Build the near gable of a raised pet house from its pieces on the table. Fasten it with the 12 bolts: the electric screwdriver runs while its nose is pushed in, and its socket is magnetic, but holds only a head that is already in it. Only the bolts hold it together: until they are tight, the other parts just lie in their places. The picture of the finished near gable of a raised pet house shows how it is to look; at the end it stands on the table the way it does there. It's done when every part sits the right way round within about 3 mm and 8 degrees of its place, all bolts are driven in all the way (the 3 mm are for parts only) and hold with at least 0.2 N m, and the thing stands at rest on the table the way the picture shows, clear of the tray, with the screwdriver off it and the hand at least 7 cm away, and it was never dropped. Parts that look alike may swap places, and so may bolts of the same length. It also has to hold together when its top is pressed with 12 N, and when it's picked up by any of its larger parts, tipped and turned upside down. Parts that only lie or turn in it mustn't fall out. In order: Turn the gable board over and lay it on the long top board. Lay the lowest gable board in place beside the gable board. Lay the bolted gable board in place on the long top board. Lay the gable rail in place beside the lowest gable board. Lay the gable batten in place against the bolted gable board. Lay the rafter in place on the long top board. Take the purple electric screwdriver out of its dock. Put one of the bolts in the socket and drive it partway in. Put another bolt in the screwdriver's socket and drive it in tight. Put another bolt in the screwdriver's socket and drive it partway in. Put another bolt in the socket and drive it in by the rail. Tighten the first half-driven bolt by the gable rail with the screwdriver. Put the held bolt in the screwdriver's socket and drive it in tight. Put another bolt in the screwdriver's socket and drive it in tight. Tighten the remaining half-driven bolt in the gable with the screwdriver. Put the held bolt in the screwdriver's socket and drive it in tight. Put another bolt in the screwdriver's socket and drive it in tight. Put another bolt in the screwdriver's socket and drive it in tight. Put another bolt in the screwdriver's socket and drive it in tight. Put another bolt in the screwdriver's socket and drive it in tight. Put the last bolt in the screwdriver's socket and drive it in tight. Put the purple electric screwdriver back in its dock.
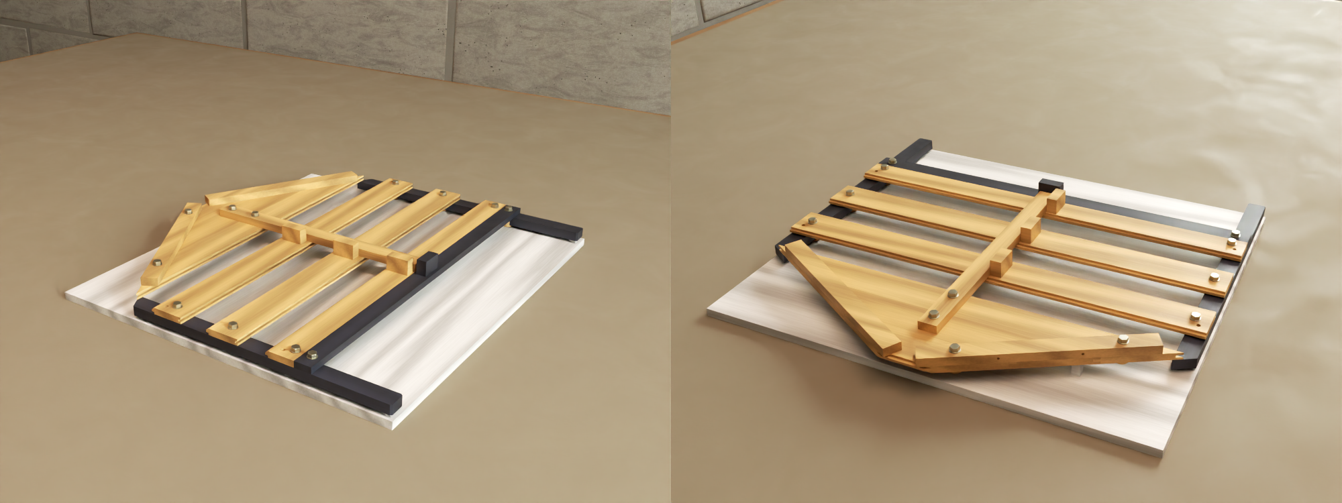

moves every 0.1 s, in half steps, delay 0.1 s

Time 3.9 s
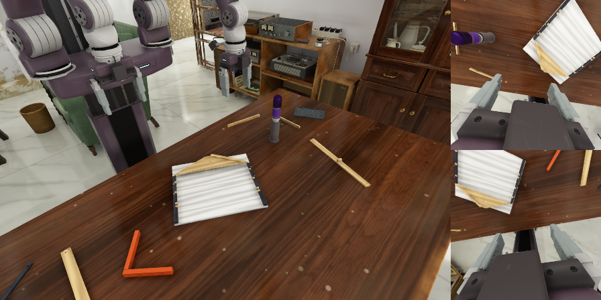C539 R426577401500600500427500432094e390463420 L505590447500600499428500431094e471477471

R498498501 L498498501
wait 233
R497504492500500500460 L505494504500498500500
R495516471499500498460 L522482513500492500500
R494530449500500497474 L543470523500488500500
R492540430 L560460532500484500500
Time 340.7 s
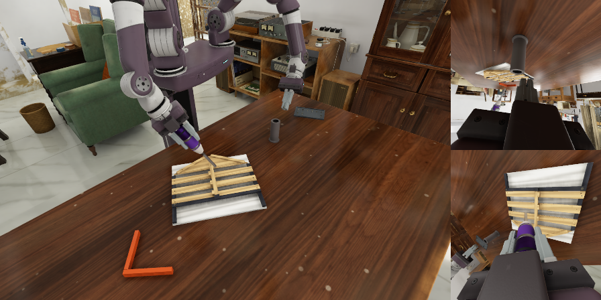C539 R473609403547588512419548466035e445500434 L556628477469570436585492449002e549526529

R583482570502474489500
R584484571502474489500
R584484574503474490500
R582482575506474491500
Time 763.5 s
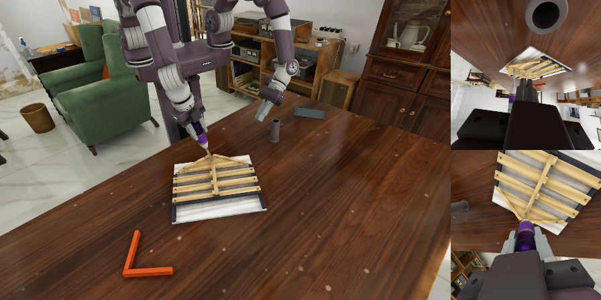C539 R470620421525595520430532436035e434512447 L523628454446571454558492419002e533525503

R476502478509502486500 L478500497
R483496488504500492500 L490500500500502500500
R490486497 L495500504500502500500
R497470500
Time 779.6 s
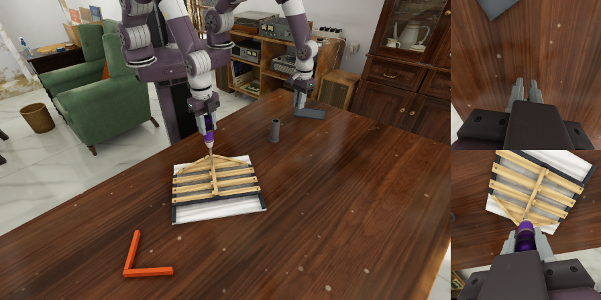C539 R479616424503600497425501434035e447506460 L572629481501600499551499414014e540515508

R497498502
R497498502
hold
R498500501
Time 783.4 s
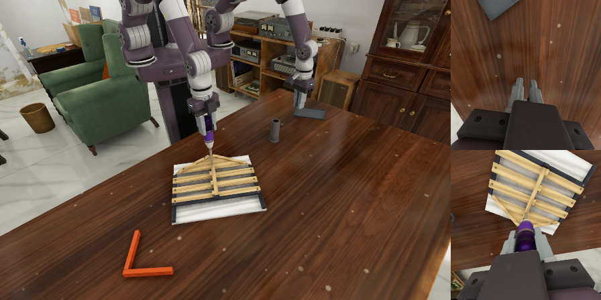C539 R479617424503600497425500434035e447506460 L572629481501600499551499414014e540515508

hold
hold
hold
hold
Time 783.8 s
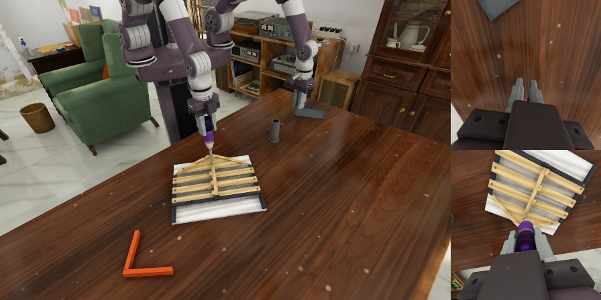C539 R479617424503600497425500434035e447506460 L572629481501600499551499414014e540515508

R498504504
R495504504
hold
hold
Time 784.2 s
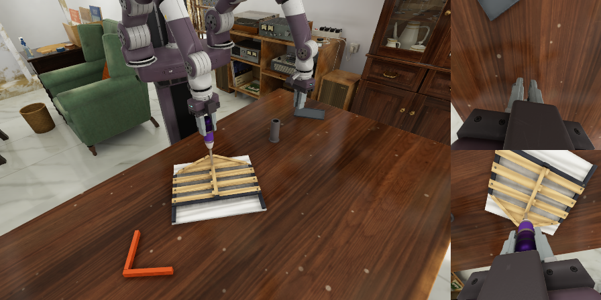C539 R479617424504600496425500434035e447506460 L572629481501600499551499414014e540515508

R496504501
R497504500
R498504501
hold
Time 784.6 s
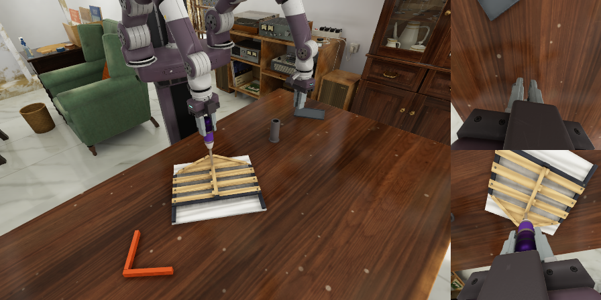C539 R479617424503600497425501434035e447507459 L572629481501600499551499414014e540515508

hold
R498502504
hold
hold
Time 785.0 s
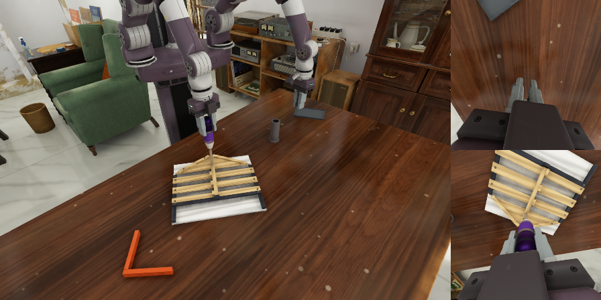C539 R479617424503600497425500434035e447506460 L572629481501600499551499414014e540515508

R497504502
hold
hold
hold
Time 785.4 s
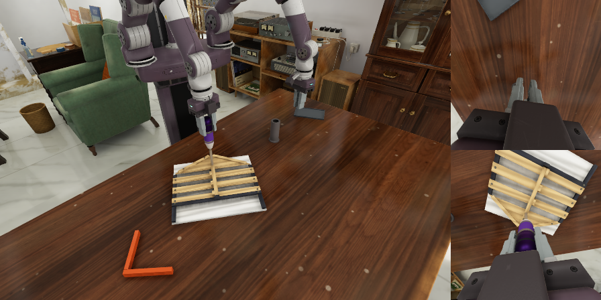C539 R479617424503600497425500434035e447507460 L572629481501600499551499414014e540515508

R498500501
R498498501
R498498501
hold
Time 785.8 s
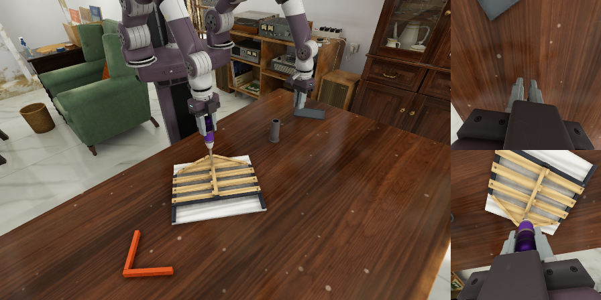C539 R479617424503600497425500434035e447506460 L572629481501600499551499414014e540515508

hold
hold
hold
hold
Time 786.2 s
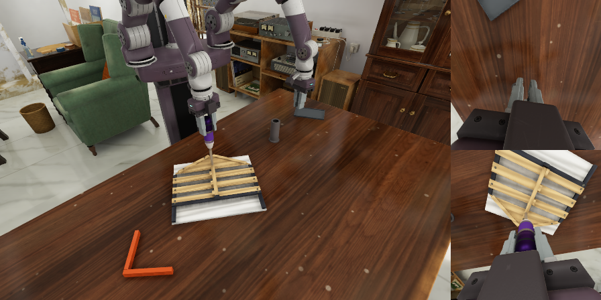C539 R479617424503600497425500434035e447506460 L572629481501600499551499414014e540515508

hold
hold
hold
hold
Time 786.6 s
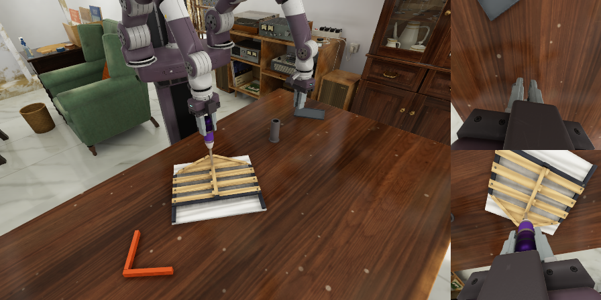C539 R479617424503600497425500434035e447506460 L572629481501600499551499414014e540515508

hold
hold
hold
hold
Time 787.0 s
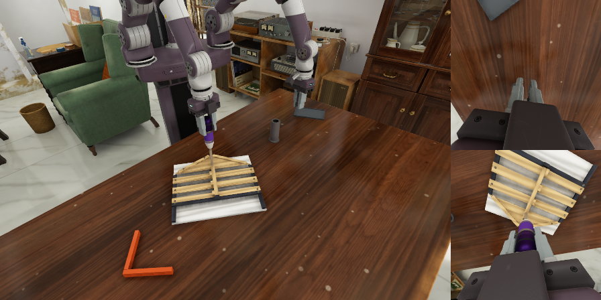C539 R479617424503600497425500434035e447506460 L572629481501600499551499414014e540515508

hold
hold
hold
hold
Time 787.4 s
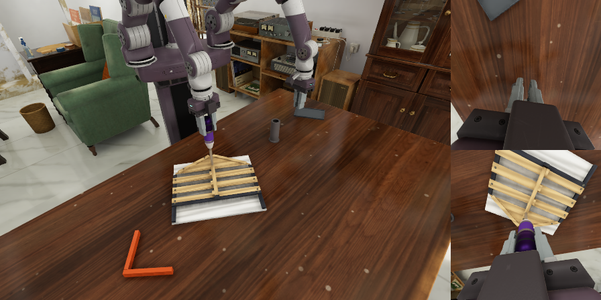C539 R479617424503600497425500434035e447506460 L572629481501600499551499414014e540515508

hold
hold
R500502503
R500504503
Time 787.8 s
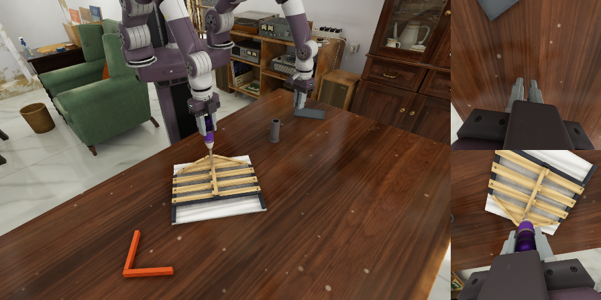C539 R479617424503600497425500434035e447506460 L572629481501600499551499414014e540515508

R498508501
R498508501
hold
R498504501
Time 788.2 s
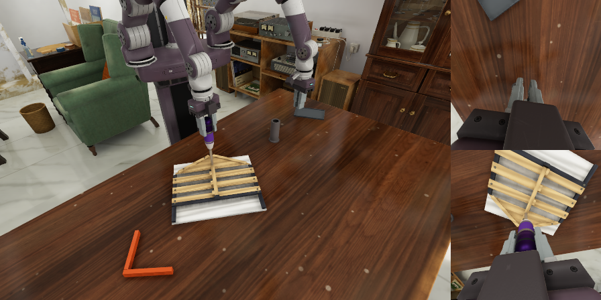C539 R479618424503600497425500434035e448507459 L572629481501600499551499414014e540515508

hold
R498504501502500499500
hold
hold
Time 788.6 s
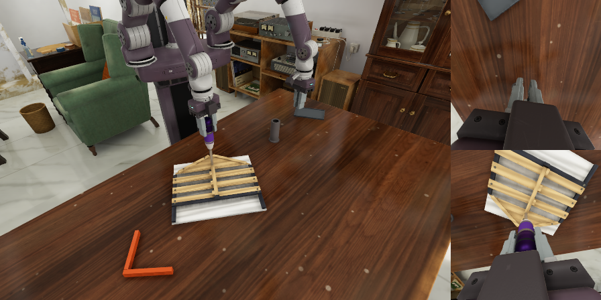C539 R479618424503600497425500434035e448507459 L572629481501600499551499414014e540515508

R497504502
hold
hold
hold
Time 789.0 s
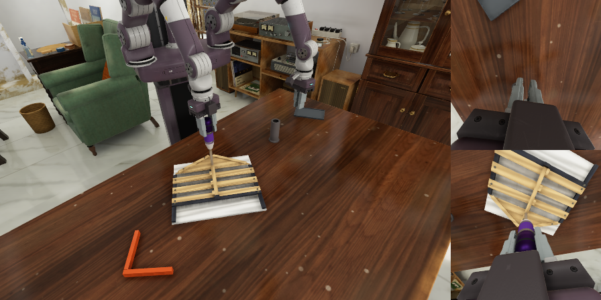C539 R479618424503600497425500434035e448507459 L572629481501600499551499414014e540515508

hold
hold
hold
hold
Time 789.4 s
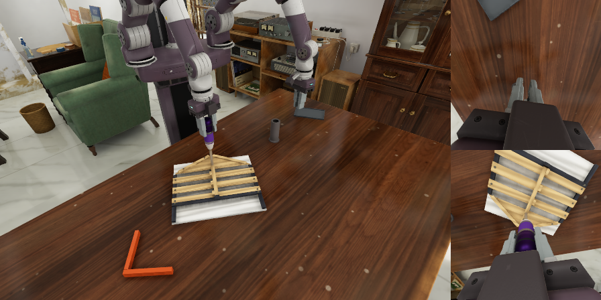C539 R479618424503600497425500434035e448507459 L572629481501600499551499414014e540515508

R497504502
hold
hold
hold
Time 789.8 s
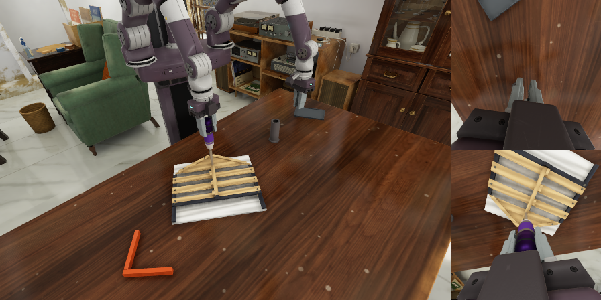C539 R479618424503600497425500434035e448507459 L572629481501600499551499414014e540515508

R497504502
hold
hold
R497504502
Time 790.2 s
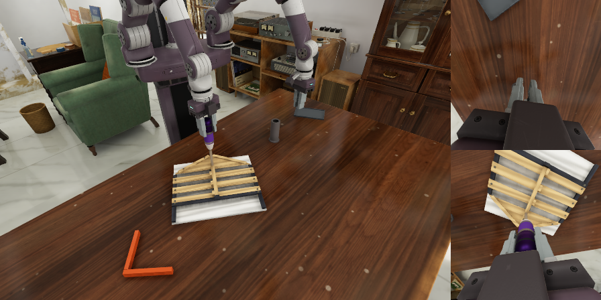C539 R479618424503600497425500434035e448507459 L572629481501600499551499414014e540515508

hold
hold
R497504502
hold
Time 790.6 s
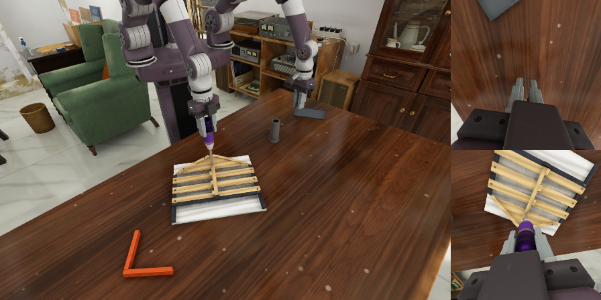C539 R479618424503600497425500434035e448507459 L572629481501600499551499414014e540515508

hold
R497504502
hold
hold
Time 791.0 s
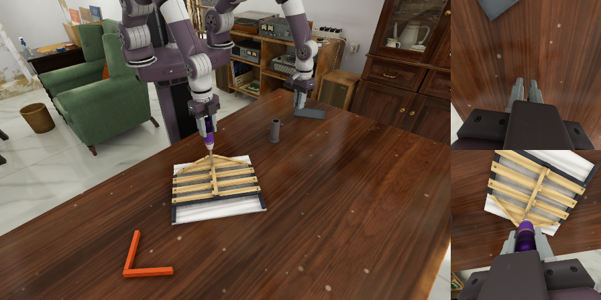C539 R479619424503600497425500433035e448507459 L572629481501600499551499414014e540515508

hold
R497502502
R498496501
R498492501
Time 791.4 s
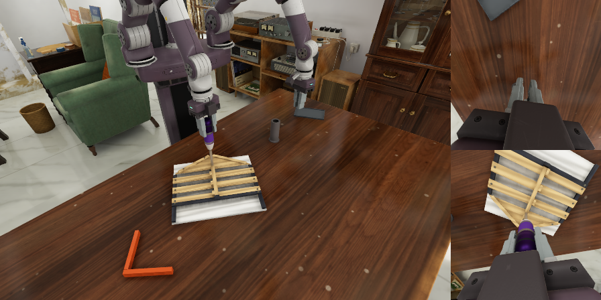C539 R479618424503600497425500434035e447507459 L572629481501600499551499414014e540515508

R498494501
hold
hold
hold
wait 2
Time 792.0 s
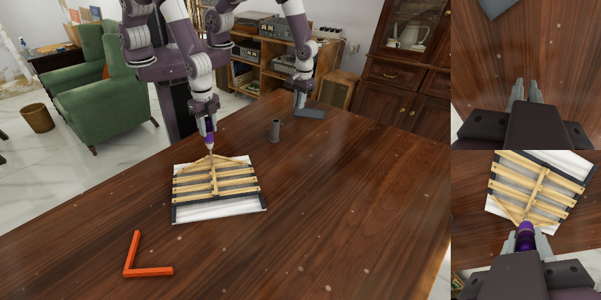C539 R479618424503600497425500434035e447507459 L572629481501600499551499414014e540515508

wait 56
L498496501
R493496498505500496500 L498480504
R486496491508500491500 L499456508500498500500
R476496485512500486500 L502434513500496500500
R470496480514500485500 L505418516500496500500
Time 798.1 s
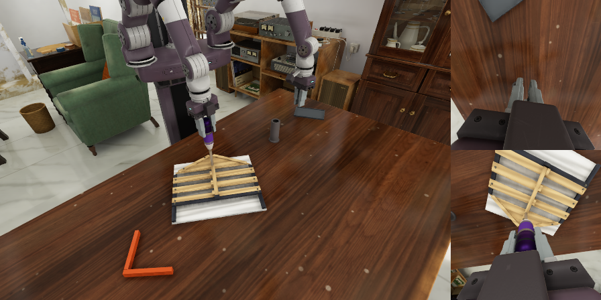C539 R478618422508600502425507434035e444507456 L572623482501600499551499414014e538509511

R465498474515500484500 L506412518500496500500
R464502472517500482500 L505414516500494500500
R463506471515502481500 L502434513
R463508468517502479500 L502456509
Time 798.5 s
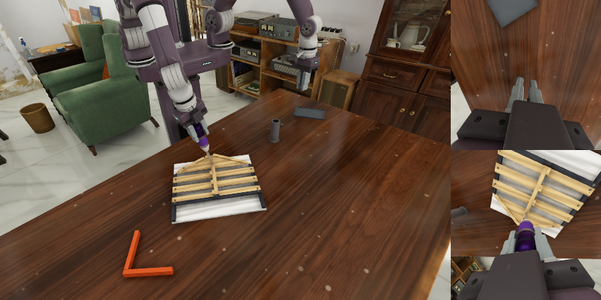C539 R471619417523596516428528436035e435512447 L574605485501600498554498416014e533499517

R469506473514500482500 L502474506
R479502483509500486500 L502484503501498502500
R488494491 L500490503
R492484496502500499500 L498494504
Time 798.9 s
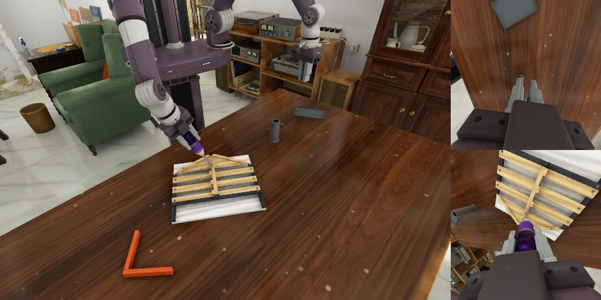C539 R466620412535590524432542440035e429516442 L575600486500600499555499417014e532497518

R496464501
R498442504
R506430518494500509500
R514428535487498520500
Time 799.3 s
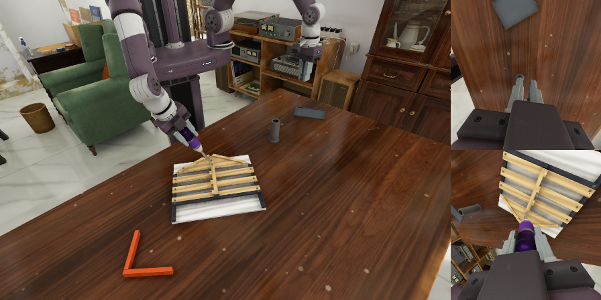C539 R465612412534591524431541440035e429509446 L575600486500600499555499417014e532497518

R519436548484498525500
R520450553481500525500
R518456554478500524500
R514458552478500524500
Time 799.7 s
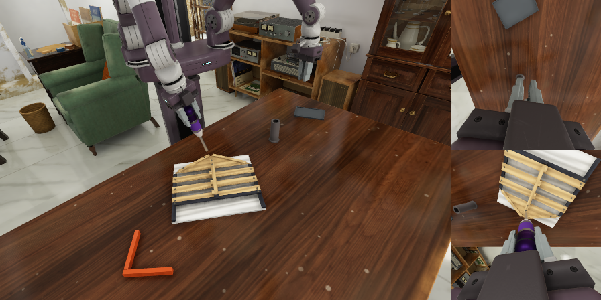C539 R469600422517598511426520436035e434496462 L575600486500600499555499417014e532497518

R510466540482502519500
R506478528488502511500
R503486518494500505500
R498488511495500504500
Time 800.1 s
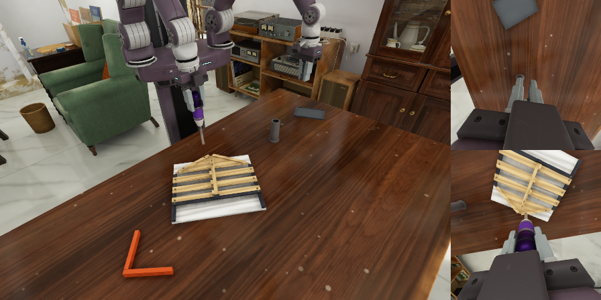C539 R472595429504600499424503435035e436491470 L575600486500600499555499417014e532497518

R498490507
R499492506
hold
hold
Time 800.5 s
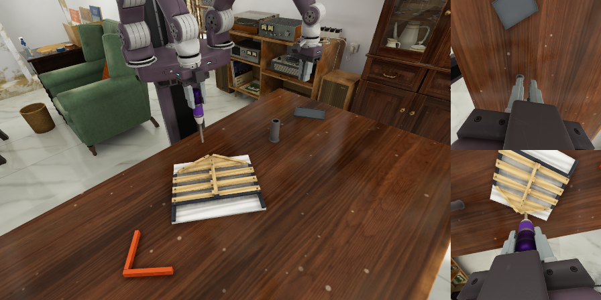C539 R472593430503600498424501435035e436490471 L575600486500600499555499417014e532497518

L498498501
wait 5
B501500506
B502499516
B503498527
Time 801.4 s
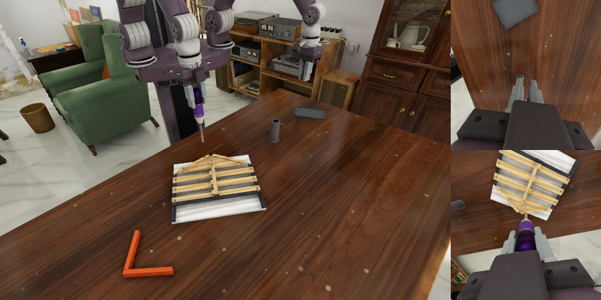C539 R473593430503600498425501434035e438490471 L575600487500600499556499417014e533497520

B505497538
B507497549
B508496558
B508496565
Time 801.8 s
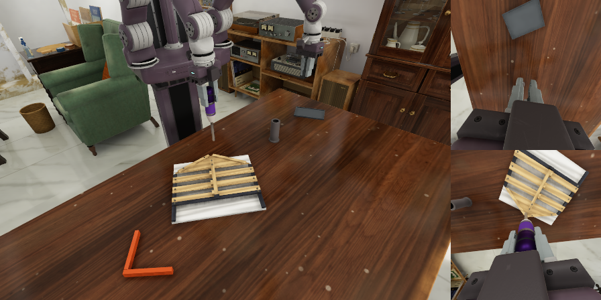C539 R487594433503600498434501425035e448490468 L581600502500600499566499425014e535497530

B509495571
B510495576
B511495579
B511495580
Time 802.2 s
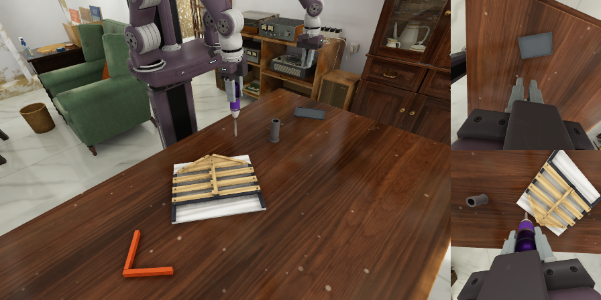C539 R510593441504600499451501413035e464490467 L587600528500600499581499441014e536497546

B510495578
B510496575
B509496571
B508496566
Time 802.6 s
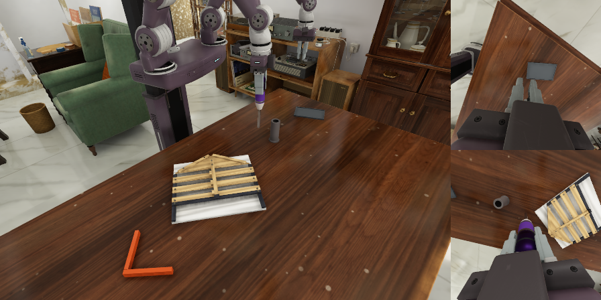C539 R532594454504600500473501404035e481490469 L587600557501600499592499461014e533497563

B508496558
B507496549
B505497539
B504498529
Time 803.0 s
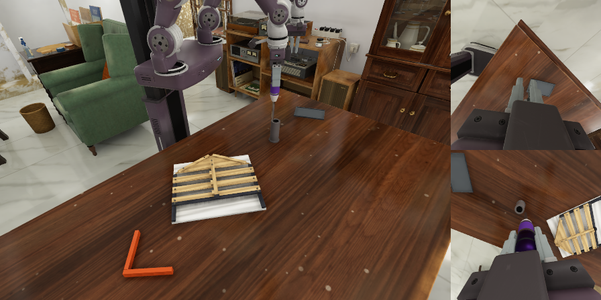C539 R545594467504600500489501401035e491490473 L582600578501600499597499476014e529497573

B502499517
hold
hold
hold
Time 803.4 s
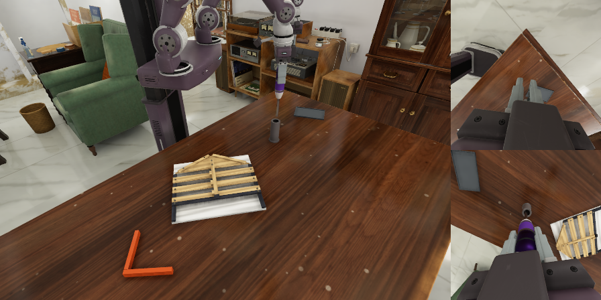C539 R548594471504600500493501400035e493490474 L581600583501600499598499481014e528497576

hold
hold
hold
hold
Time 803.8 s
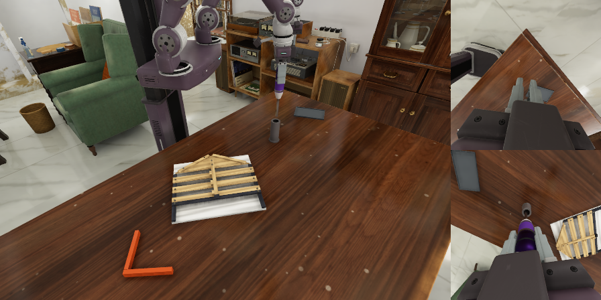C539 R548594471504600501493501400035e493490474 L581600583501600499598499481014e528497575

hold
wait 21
R496510498
R492534496
R491552494499502498500
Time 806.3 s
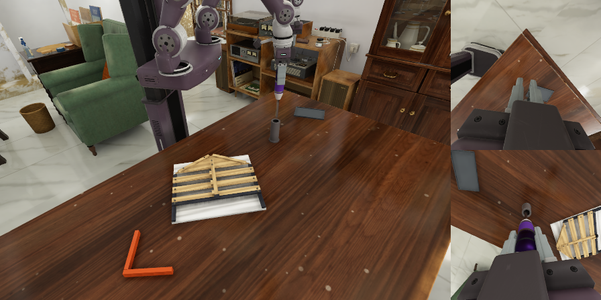C539 R548597470504600501493501400035e495491474 L581600583501600499598499481014e528497575

R493558498
R494558499
R496556501
R497556500
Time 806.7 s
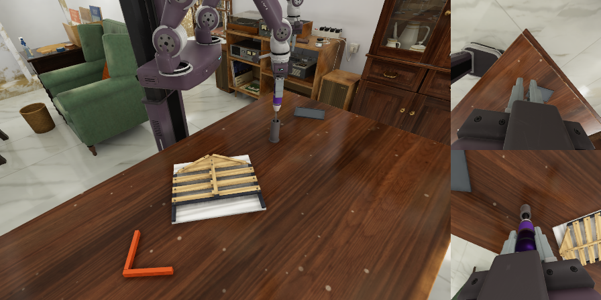C539 R547610470504600500492500400035e501498473 L581600583501600499598499481014e528497575

R496556501
R496544501500500500500
R497528500
R499514498
